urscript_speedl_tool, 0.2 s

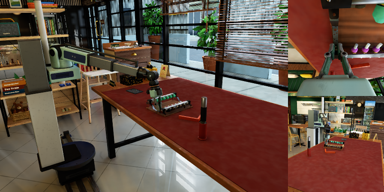R 82 553 1411, 16 96 -22, 80 1 60, 9. Base. Camera 593, -1 31 95, 100 4 0

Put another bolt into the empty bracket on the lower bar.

speedl(in_tool([0.002, 0.000, 0.006, 0.00, 0.00, 0.00]), a=5)
rq_move(233)
set_base([0.000, 0.000, 0.00])
